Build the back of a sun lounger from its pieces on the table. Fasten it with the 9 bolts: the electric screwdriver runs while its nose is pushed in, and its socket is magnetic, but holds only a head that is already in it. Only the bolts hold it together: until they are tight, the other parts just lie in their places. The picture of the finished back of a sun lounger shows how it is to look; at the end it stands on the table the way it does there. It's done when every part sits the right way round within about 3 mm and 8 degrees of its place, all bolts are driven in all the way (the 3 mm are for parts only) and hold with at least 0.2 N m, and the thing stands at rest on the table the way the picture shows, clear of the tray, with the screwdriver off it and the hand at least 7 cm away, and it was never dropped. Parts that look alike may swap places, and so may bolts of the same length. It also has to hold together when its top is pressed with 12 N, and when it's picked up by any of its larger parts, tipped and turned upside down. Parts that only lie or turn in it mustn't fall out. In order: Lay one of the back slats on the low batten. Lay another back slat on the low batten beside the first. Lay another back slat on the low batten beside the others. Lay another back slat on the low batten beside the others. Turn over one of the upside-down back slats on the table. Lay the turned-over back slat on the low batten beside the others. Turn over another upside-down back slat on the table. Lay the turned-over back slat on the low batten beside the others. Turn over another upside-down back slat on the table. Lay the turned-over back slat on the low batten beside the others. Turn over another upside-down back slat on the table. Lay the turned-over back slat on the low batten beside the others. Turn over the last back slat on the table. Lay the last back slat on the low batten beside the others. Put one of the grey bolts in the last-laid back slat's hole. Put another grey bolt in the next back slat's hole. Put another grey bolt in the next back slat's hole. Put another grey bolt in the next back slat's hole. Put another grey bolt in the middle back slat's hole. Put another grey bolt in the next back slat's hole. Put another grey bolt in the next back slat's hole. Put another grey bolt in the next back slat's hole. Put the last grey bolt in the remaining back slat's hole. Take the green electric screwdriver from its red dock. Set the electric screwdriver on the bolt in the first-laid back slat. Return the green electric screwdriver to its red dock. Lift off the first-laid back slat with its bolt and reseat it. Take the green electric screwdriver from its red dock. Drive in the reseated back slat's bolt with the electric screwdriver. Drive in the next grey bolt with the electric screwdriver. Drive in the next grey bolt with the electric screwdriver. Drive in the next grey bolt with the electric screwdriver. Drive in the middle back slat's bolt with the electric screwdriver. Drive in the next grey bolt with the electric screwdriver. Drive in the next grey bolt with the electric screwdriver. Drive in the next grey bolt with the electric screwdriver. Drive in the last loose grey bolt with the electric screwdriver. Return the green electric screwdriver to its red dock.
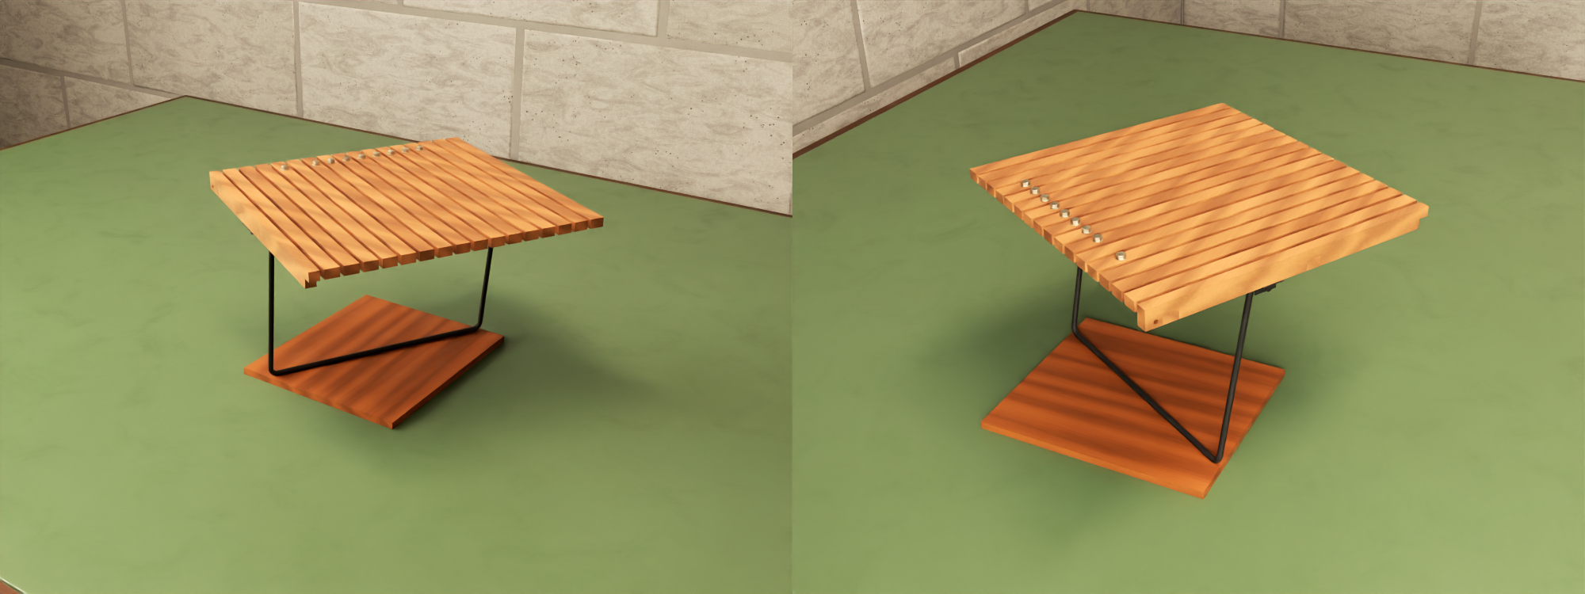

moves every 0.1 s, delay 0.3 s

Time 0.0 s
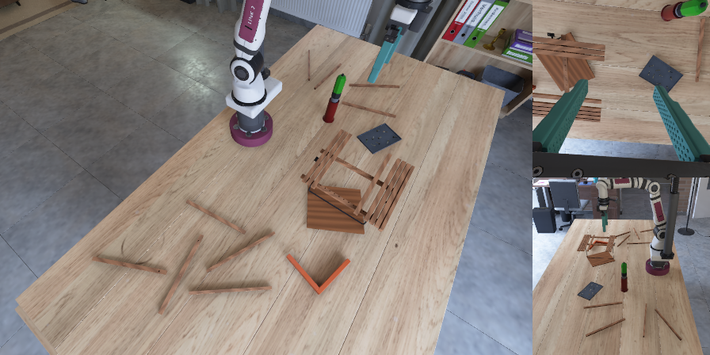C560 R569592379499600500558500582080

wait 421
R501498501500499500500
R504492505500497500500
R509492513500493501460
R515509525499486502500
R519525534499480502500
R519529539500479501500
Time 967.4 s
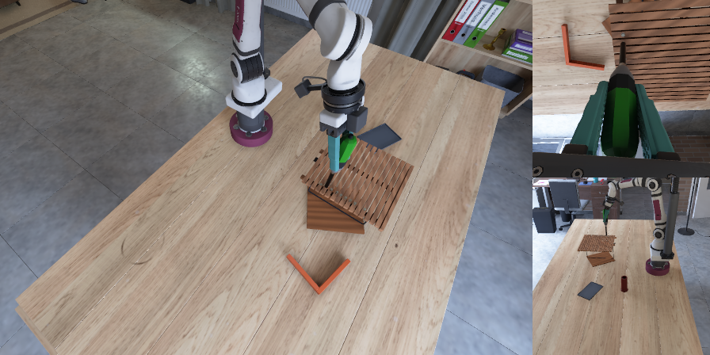C560 R541608322520596480571500571031

hold
hold
hold
hold
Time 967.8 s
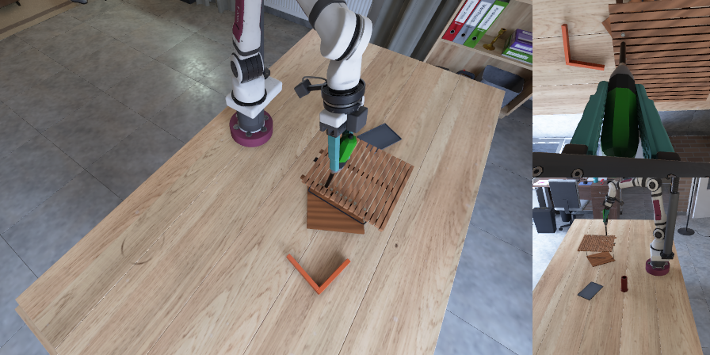C560 R541608322520596480571500571031

hold
hold
R500502501
R500503501
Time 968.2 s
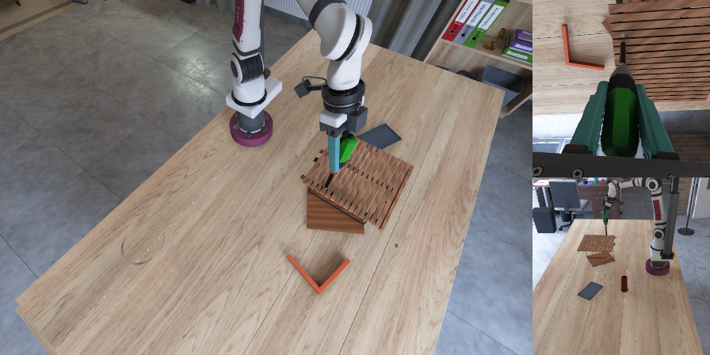C560 R541608322520596480571500571031

hold
R500503500
hold
R500503500
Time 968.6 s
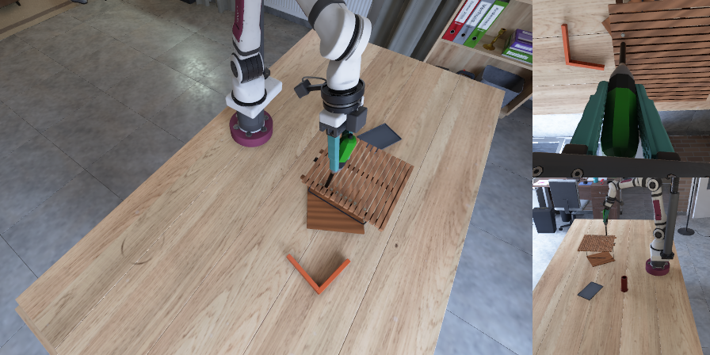C560 R541609322520596479571500571031

R500504500
hold
R500503500
R500504500
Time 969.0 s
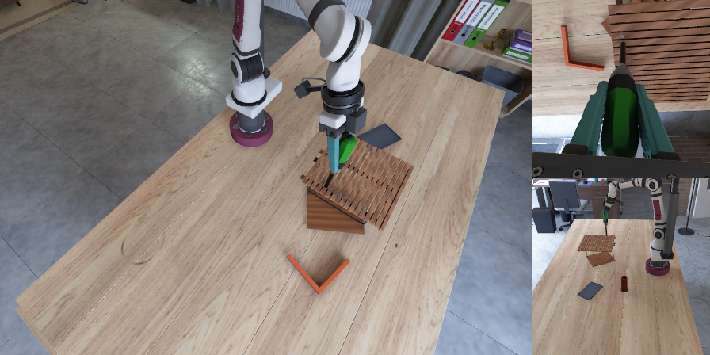C560 R541609322520596480571500571031

hold
hold
R500503500
hold
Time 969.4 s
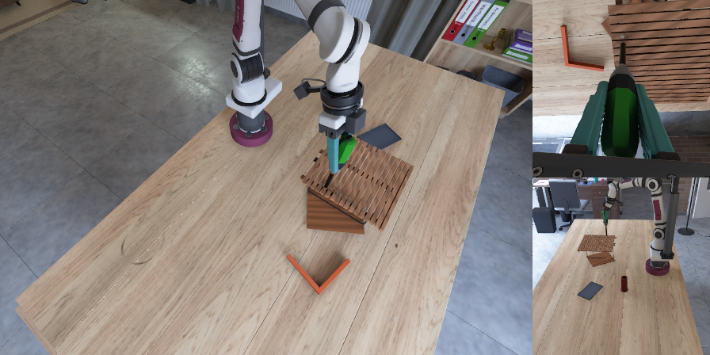C560 R541610322520596480571500571031

R500503500
hold
hold
R500503500
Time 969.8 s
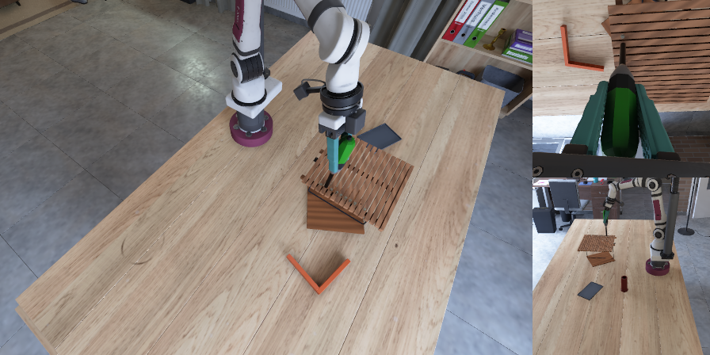C560 R541610322520596480571500571031

hold
R500504500
hold
R500503499
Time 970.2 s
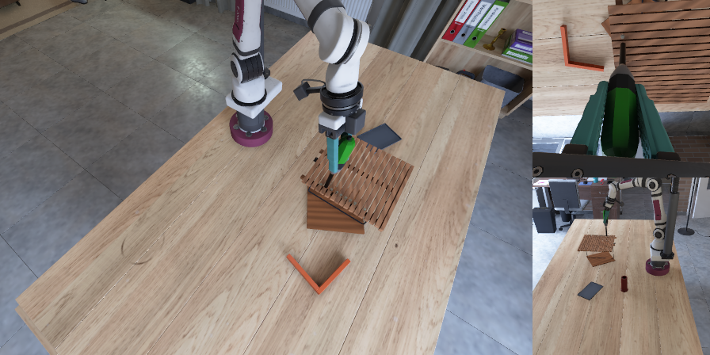C560 R541610322520596480571500571031

hold
hold
R500503500
hold
